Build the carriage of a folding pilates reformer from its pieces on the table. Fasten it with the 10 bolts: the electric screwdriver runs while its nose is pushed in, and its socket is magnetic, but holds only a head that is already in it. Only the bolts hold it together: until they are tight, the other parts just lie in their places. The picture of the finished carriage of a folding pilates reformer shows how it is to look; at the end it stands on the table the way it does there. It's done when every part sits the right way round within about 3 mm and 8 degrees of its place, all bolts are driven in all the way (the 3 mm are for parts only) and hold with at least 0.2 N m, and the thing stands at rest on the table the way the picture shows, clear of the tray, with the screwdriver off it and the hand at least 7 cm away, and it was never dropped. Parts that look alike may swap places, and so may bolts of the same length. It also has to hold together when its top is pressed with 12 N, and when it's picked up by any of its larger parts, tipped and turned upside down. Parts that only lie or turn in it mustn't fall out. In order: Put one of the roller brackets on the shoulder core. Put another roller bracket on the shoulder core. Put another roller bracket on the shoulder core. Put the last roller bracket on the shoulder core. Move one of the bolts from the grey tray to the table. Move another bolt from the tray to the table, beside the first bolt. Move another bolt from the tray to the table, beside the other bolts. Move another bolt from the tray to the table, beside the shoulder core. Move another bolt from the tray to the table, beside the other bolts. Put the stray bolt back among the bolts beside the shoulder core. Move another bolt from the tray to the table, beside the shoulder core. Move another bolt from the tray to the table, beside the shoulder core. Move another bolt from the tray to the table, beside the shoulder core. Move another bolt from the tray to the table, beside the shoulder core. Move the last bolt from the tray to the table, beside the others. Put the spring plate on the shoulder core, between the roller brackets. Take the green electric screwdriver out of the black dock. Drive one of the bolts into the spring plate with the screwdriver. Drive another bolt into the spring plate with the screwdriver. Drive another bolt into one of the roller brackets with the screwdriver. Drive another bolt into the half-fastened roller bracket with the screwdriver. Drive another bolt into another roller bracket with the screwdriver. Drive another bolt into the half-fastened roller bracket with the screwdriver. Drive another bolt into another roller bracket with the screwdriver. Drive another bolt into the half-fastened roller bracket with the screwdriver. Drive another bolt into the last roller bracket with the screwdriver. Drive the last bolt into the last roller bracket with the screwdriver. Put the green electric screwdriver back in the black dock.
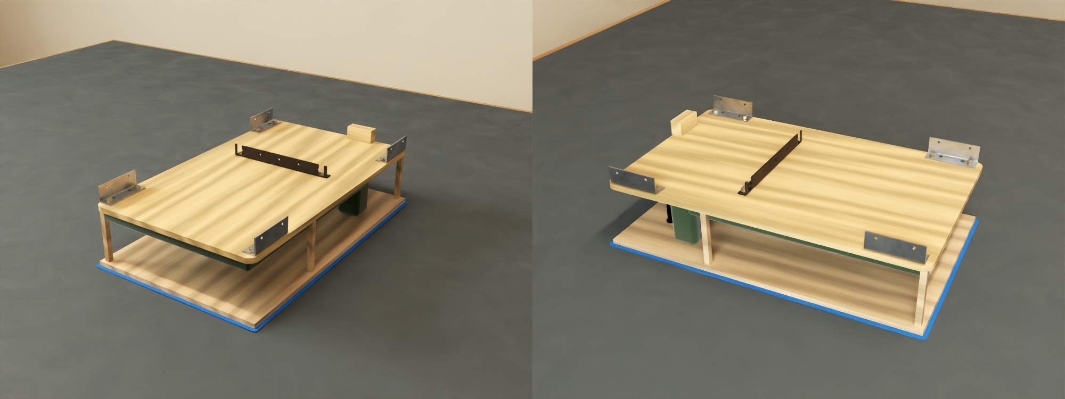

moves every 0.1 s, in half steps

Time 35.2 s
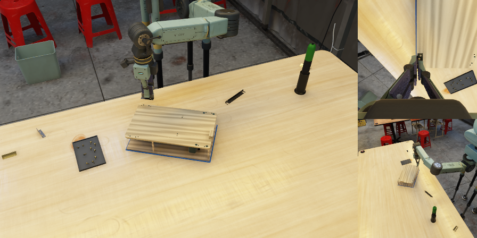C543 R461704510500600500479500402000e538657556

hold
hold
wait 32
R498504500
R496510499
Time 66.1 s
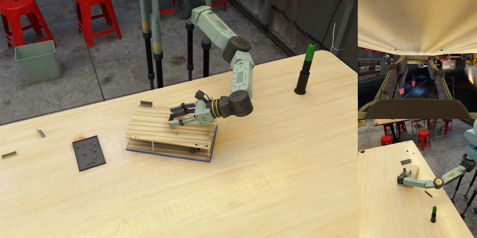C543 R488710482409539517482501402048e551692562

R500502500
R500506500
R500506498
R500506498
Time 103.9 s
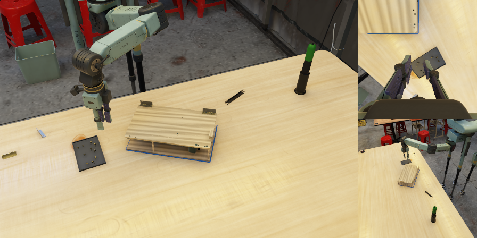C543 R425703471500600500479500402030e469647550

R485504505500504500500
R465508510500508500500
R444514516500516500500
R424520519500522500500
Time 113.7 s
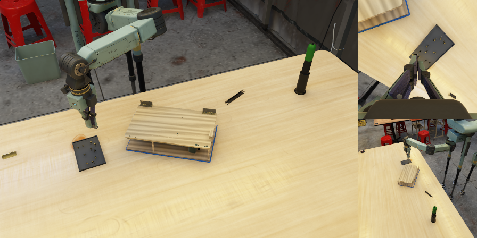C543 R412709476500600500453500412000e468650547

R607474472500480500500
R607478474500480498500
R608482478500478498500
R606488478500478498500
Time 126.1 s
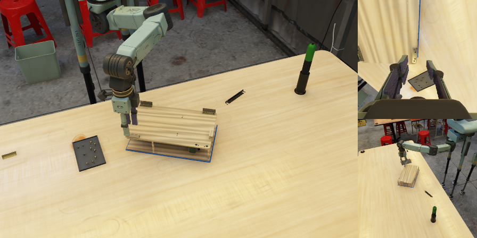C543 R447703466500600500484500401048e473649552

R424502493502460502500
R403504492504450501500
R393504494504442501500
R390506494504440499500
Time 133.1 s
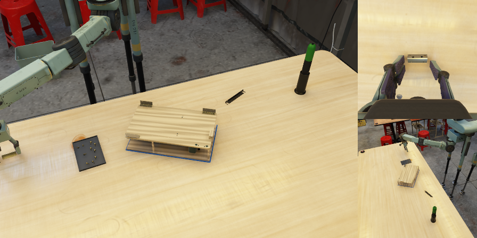C543 R336729459494599515592500540061e393665523

R500508500
R500508498
R500508500
R500506500
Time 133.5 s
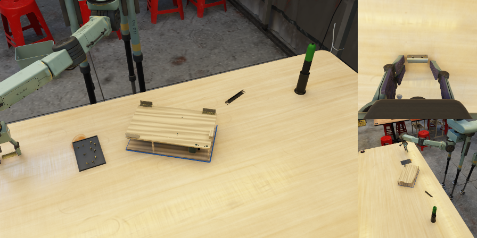C543 R336730459494599515592500540061e393666523

R502506502
R502506502
R500500500
hold
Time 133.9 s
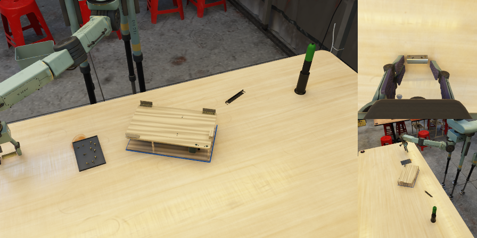C543 R336731460494599514592500540061e394665523

hold
hold
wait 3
R502498500
hold
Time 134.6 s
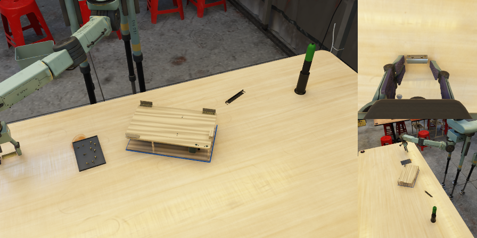C543 R336731459494599515592500540061e394665523

R502496500
R500498500
hold
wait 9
R498500500
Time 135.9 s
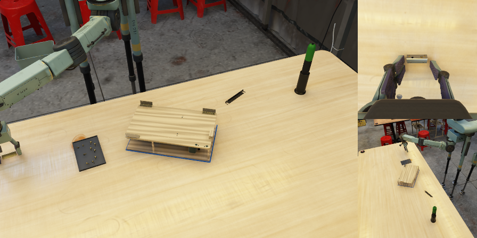C543 R336730459494599515592500540061e394665523

R498500500500500500481
hold
hold
hold
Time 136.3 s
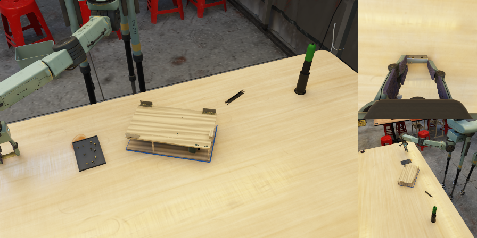C543 R336730459494599515592500540048e393665523

hold
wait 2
R500502500500500500490
hold
hold
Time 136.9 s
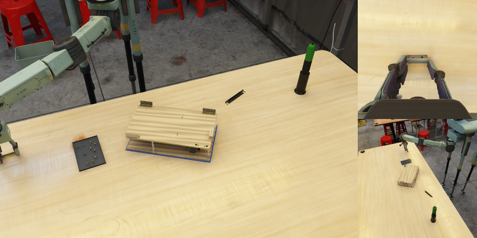C543 R336730459494599515592500540048e394665523

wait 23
R500500500
R500494500
R502486500
R508474501498502502500
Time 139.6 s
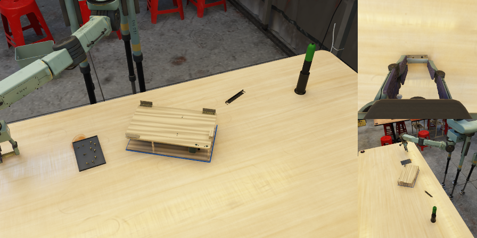C543 R336729460494599514592500540048e394665523

R521466503497506507500
R541462505494514511500
R564462507491520516500
R588466516487524520500
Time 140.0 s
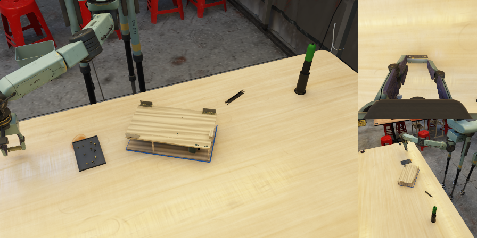C543 R346721461487599509595510529048e410657523

R601472521486528525500
R609472522484532525500
R611470518484532523500
R606474516481530521500
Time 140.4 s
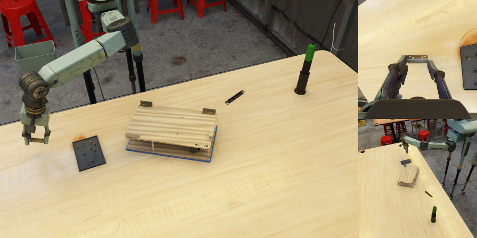C543 R368715465472596502596528506048e442652530

R605480519481530521500
R609480520479532522500
R611478518477530522500
R606478516475528520500
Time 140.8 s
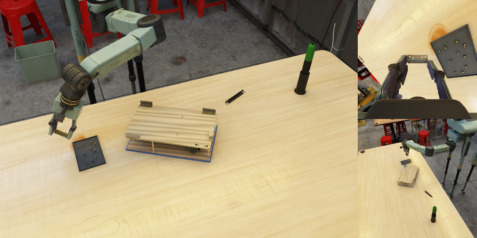C543 R391711469457590494589541480048e467656544

R602480517475528518500
R602482515474528517500
R606484513472528517500
R606482516470526517500
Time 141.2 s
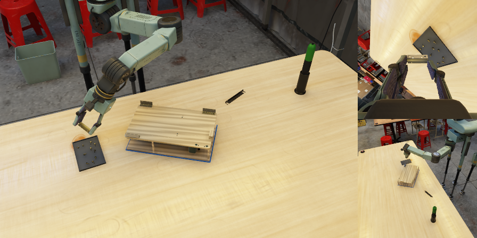C543 R412707472444582486577545455048e484666559

R605480521470526517500
R607480522470526515500
R611484520468524516500
R613490519468522516500
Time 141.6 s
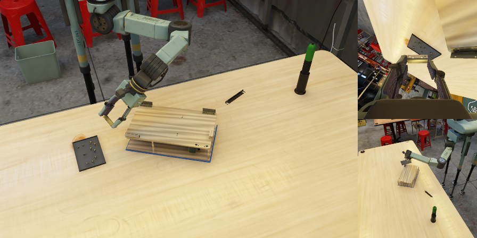C543 R435703476432571480562540433048e493678574

R617494523466522514500
R615496521466522514500
R612494517466520514500
R609496518464518512500
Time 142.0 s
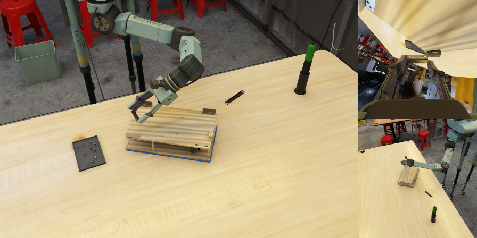C543 R459701481422557474547527416048e496689582

R607498520462516513500
R605502519463514510500
R598506514467514510500
R583514510473512507500
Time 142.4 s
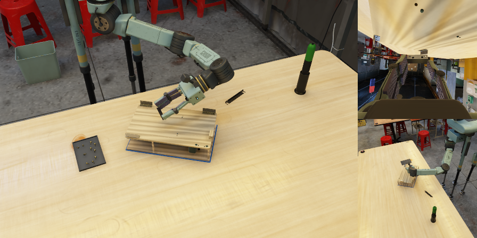C543 R478702484416545470538509408048e495695584

R562522508479508506500
R537528504486504502500
R514532500494502501500
R502526498
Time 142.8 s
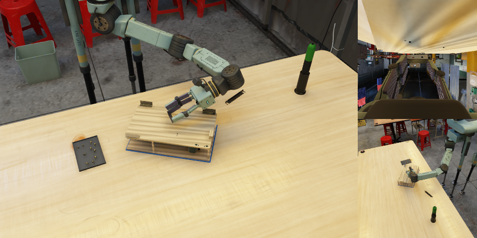C543 R487708485413539468534500406048e493697581

R500518498
hold
R500504500
hold
R500500500
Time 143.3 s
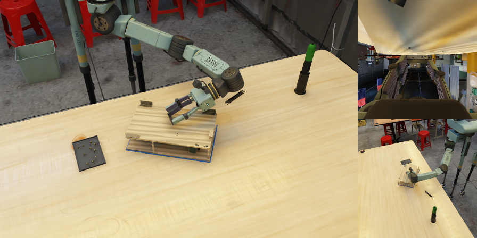C543 R487710485413539469534500406048e493698581

hold
R500502500
R500504500
R500506502
R500508500
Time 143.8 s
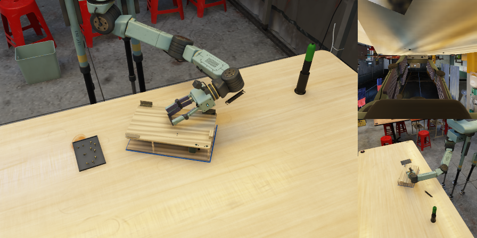C543 R487710486413539469534500406048e493698581

R500508500
R500506500
R500506500
R500506500
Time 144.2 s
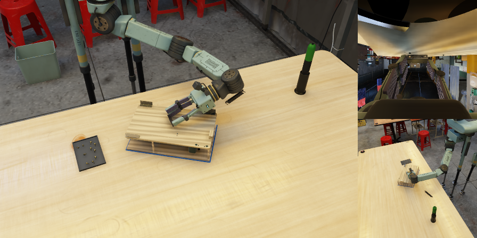C543 R487712485413539469534500406048e493699581

R500508500
R500500500
hold
hold
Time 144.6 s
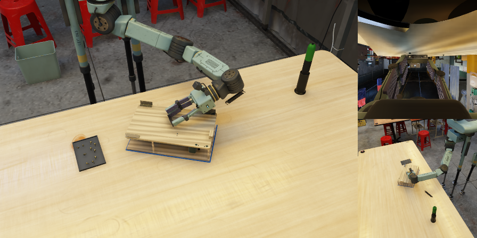C543 R487712485413539469534500406048e493699581

hold
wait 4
R500500500500500500514
R500500500500500500513
hold
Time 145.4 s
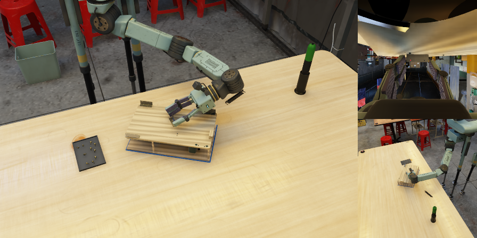C543 R487712485413539469534500406061e493699581

hold
hold
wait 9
R500498500
R500492500
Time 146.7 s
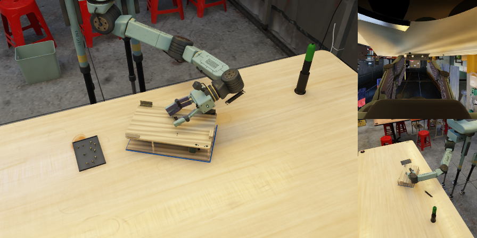C543 R487711485413539469534500406061e493699581

R500484500502500500500
R500476500508496497500
R502474502517492493500
R502476502531486489500
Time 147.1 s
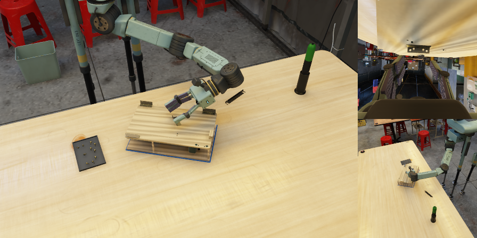C543 R487707486416545469538507408061e494696582

R502478502544480484500
R502486502555472478500
R504492501561464476500
R504498501558458474500
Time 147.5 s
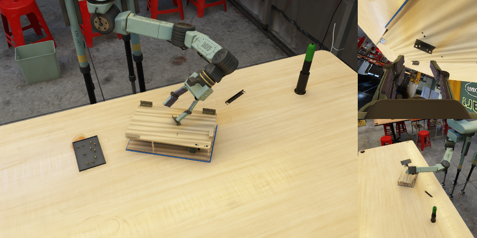C543 R488704486431568474559533426061e496684583

R506498501558454470500
R506496501555450468500
R506496501551446467500
R507496503545444466500
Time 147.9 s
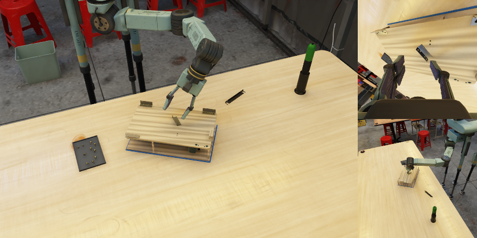C543 R489704486457589484587537468061e496669583

R507496503541440465500
R506494501536438463500
R504494501530440462479
R504494501523448466500
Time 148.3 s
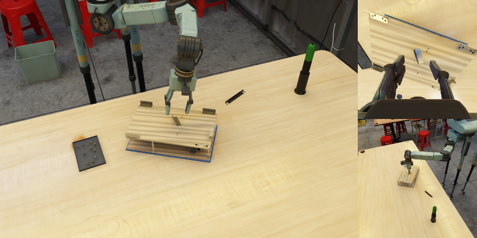C543 R490703487486599495598514515056e493655580

R505494503515458471500
R502496502511470480500
R502498500506482489500
hold
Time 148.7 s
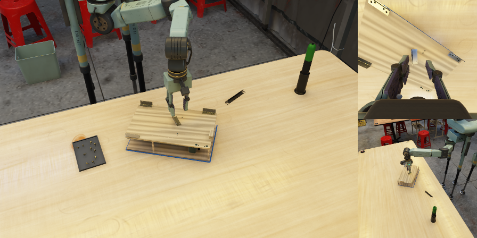C543 R491702487500600500594500534040e489648577

R500500500500498498500
hold
hold
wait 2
B503505500
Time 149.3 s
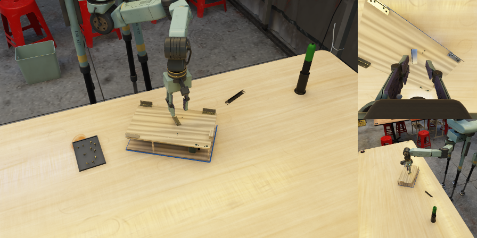C543 R491702487500600500594500534040e489648577

B509513500
B515523500
B519531500
B522536501
